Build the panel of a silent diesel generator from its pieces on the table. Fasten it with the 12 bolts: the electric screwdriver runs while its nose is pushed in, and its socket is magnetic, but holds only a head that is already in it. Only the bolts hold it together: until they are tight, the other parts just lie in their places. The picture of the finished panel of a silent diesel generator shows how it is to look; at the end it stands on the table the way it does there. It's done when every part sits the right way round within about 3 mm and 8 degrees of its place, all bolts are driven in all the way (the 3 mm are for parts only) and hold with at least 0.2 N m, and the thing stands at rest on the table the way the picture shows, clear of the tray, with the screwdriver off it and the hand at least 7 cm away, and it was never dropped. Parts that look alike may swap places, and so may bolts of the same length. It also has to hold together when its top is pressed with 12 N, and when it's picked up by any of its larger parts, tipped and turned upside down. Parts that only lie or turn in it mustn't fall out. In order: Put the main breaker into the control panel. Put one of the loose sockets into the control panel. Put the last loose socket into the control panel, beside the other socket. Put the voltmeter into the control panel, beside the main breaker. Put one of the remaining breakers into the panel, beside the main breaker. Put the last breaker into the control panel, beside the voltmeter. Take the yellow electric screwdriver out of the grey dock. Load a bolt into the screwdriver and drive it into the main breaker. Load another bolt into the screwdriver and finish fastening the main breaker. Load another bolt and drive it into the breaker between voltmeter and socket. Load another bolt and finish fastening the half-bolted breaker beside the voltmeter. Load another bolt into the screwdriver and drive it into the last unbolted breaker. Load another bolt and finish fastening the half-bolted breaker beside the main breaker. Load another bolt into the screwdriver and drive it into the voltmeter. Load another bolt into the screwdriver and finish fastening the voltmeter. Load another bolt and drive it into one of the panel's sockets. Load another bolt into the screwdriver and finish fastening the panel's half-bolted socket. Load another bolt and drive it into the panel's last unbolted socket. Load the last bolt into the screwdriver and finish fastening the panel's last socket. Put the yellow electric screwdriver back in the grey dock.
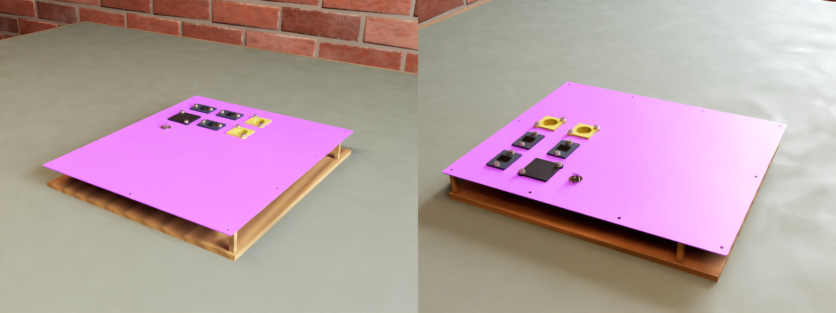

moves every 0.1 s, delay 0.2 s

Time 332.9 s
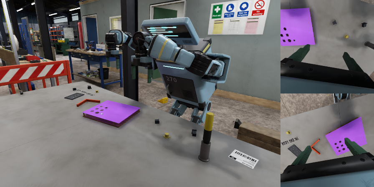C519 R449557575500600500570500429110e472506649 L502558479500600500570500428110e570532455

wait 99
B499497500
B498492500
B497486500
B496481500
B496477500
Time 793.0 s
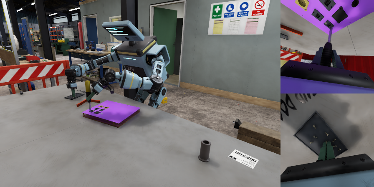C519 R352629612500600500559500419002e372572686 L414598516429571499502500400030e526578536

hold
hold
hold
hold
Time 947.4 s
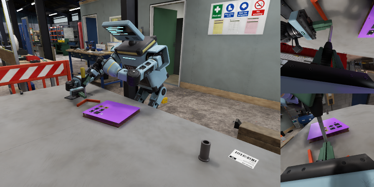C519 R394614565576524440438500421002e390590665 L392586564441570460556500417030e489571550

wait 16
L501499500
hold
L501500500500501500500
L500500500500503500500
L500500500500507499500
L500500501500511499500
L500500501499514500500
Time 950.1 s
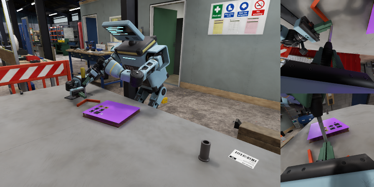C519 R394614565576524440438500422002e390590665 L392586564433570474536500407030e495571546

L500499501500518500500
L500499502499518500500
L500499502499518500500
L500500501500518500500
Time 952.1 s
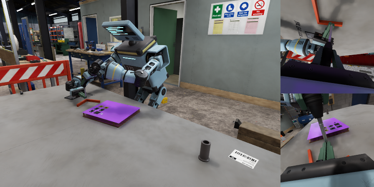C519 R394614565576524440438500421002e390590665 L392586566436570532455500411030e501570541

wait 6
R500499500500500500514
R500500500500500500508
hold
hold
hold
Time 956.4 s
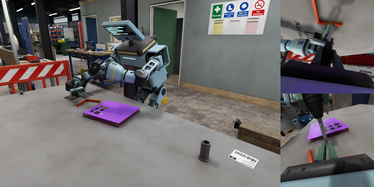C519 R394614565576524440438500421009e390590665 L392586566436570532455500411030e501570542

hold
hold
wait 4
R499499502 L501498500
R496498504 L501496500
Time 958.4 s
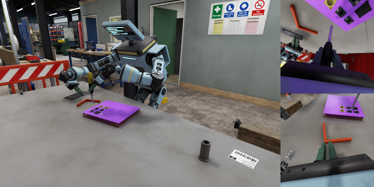C519 R377614591572563470479478405012e379578672 L415589534429570505493500400030e527571533

R482504532500479526500 L508507490500496500500
R482504532500480526500 L503504496
R481502532501480527500
R481502531501480526500
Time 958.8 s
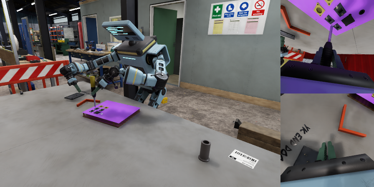C519 R369615606547588490520478404007e374573681 L420593526428570498502500400030e534572533

R482504527500481523500 L500500501
R485506523500484520500
R489509517501488515500
R492512510501493509500
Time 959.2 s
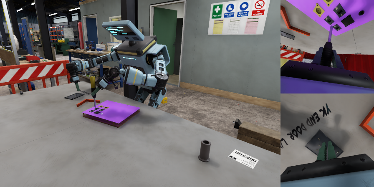C519 R361617619513599499552493415007e371569693 L420593526428570498502500400030e534573533

R496511505500496505500
R498509502
R500506501
hold
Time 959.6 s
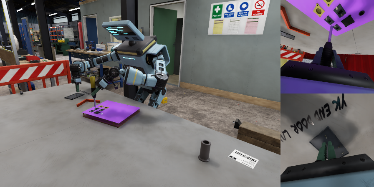C519 R358621622500600500561500421007e370569699 L420594526428570498502500400030e534573533

hold
L501499500
hold
hold
L500499500
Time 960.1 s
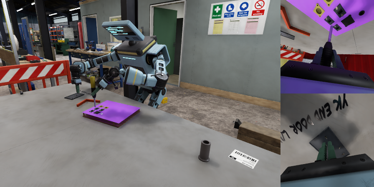C519 R358623623500600500561500421007e370569699 L420593526428570498502500400030e535573533

hold
hold
hold
hold
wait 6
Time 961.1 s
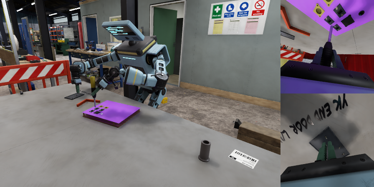C519 R358622623500600500561500421007e370569699 L420593526428570498502500400030e535573533

hold
hold
hold
hold
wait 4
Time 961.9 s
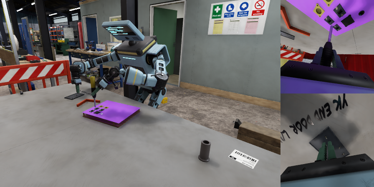C519 R358622623500600500561500421007e370569699 L420593526428570498502500400030e535573533

hold
hold
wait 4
L500500500
L500501501
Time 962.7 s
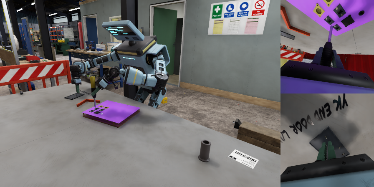C519 R358622623500600500561500421007e370569699 L420593526428570498502500400030e535573533

L499502502
L499502502
L500502501
L501503500
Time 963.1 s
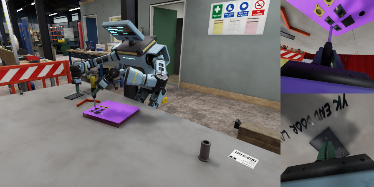C519 R358622623500600500561500421007e370569699 L420594527428570498502500400030e534573533

L501503500
L500503500
L500499500
hold
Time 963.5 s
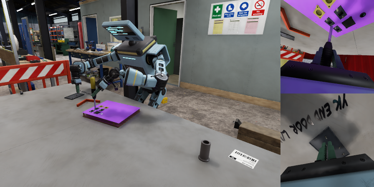C519 R358622623500600500561500421007e370569699 L420595527428570498502500400030e535574534

hold
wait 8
L500500500
L500501500
L500501499
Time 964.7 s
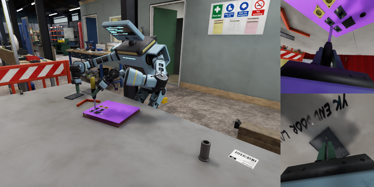C519 R358622623500600500561500421007e370569699 L420595527428570498502500400030e534574534

hold
L500500499
hold
L501500500
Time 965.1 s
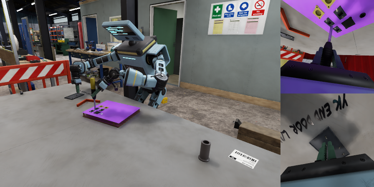C519 R358622623500600500561500421007e370569699 L420596527428570498502500400030e534574534

L501500501
L501501501
hold
L499500501
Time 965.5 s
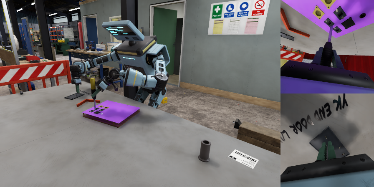C519 R358622623500600500561500421007e370569699 L420596527428570498502500400030e535574534

L499500500
L499501500
hold
L500500500
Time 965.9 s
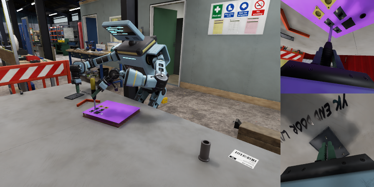C519 R358622623500600500561500421007e370569699 L420597527428570498502499400030e534574534

hold
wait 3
Le493525511
hold
hold
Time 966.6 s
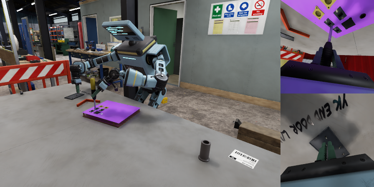C519 R358622623500600500561500421007e370569699 L420597527428570498502499400030e534574534

hold
L500500500
hold
R500501500 L500501500
R500502500500501500500 L500502500
R501504501500502500500 L500503500
R501507502500503500500 L500504500
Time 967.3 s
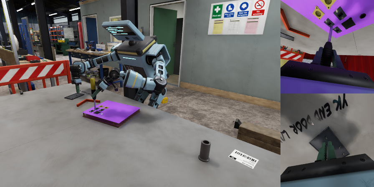C519 R358623623500600500561500421007e370569699 L420597527428570498502500400030e533580537

R501508502500504500500 L500505500
R502508501500504500500 L500505500
R501508501 L500505500
R500507500500501500500 L499505500
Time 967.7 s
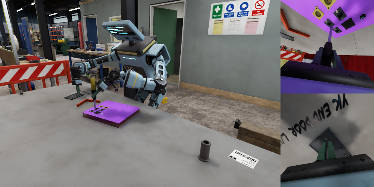C519 R359625623500600500557500418007e371570700 L420597527428569498502499400030e533581537

R500505500500501500500
R501504499
R500503499
R500502500 L500505500
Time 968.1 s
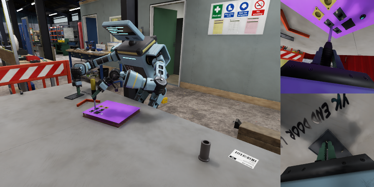C519 R359628624500600500555500417007e371572700 L420597527428569498502499400030e533581537

hold
hold
hold
R499500500500500500493
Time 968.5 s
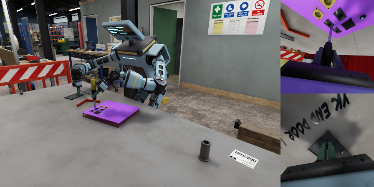C519 R359629624500600500555500417007e371572700 L420598527428569498502499400030e533581537

hold
hold
hold
hold
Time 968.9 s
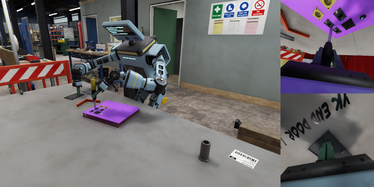C519 R359629624500600500555500417002e371572700 L420598527428569498502499400030e533581537

L500505500
hold
L499505500
hold
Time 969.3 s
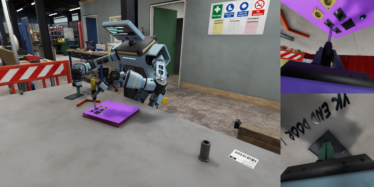C519 R359629624500600500555500417002e371572700 L420598527428569498502499400030e533581537

hold
hold
L500505500
hold
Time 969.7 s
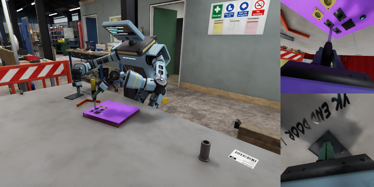C519 R359629624500600500555500417002e371572700 L420598527428569498502499400030e533581537

hold
L499505500
hold
hold
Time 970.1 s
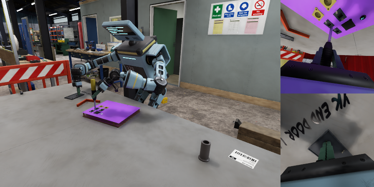C519 R359629624500600500555500417002e371572700 L420598527428569498502499400030e533581537

hold
hold
hold
hold
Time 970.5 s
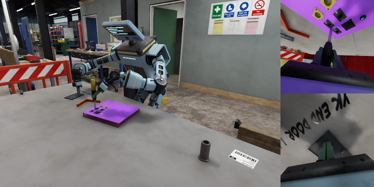C519 R359629624500600500555500417002e371572700 L420598527428569498502499400030e533581537

L500505500
hold
L499505500
hold
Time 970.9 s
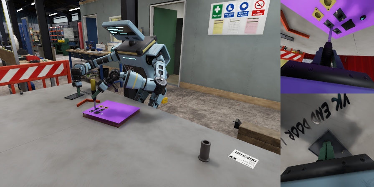C519 R359629624500600500555500417002e371572700 L420598527428569498502499400030e533581537

hold
hold
hold
hold
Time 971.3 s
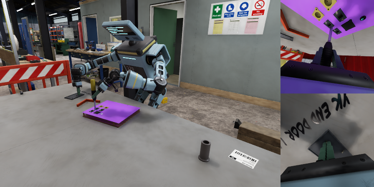C519 R359629624500600500555500417002e371572700 L420598527428569498503500400030e533581537

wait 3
L499503500
L499499500
L499498500
hold
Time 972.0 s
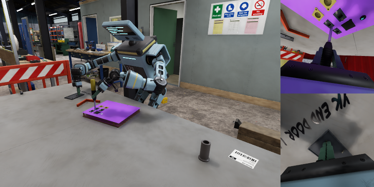C519 R359629624500600500555500417002e371572700 L420598527428570498502500400030e533581537

hold
hold
hold
hold
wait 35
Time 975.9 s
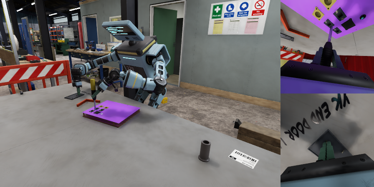C519 R359629624500600500555500417002e371572700 L420598527428570498502500400030e533581537

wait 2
R500499500 L499494500
R500495500 L498483501
R501490498500501498500 L496471502500499501500
R503486496500503496500 L494469504500498500500
R507485491499505491500 L490476509500496500500
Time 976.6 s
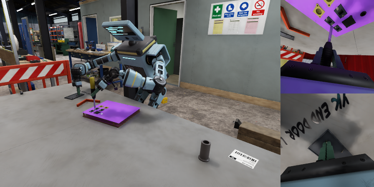C519 R359627623500600500555500416002e371572700 L419593527428570498503500400030e532580536

R510486484498509485500 L486483515500493500500
R513489477498513480500 L482488523500489500500
R517492471498516475500 L478490530500487500500
R519494467497518472500 L476492534500485501500
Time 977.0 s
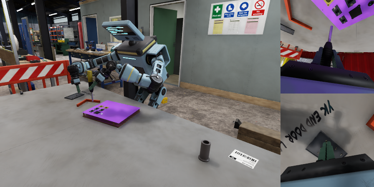C519 R362622619514599498547492412002e371571696 L415585531429570494509500400030e525576536

R519496466498520472500 L476494535500484501500
R518496466499520473500 L476494536500484500500e458497516
R517494466499521473500 L477494536500485500500
R516493467499521472500 L479495535500486500500
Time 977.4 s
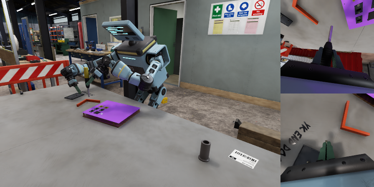C519 R370619606550586486515476404002e374574684 L405582545432570478531500405030e510577540

R516494467499521473500 L482497531500487500500
R515493466500521474500 L486500524500490500500
R514492466501520473500 L490503516500494500500
R513493467501519476500 L494505509500497501500
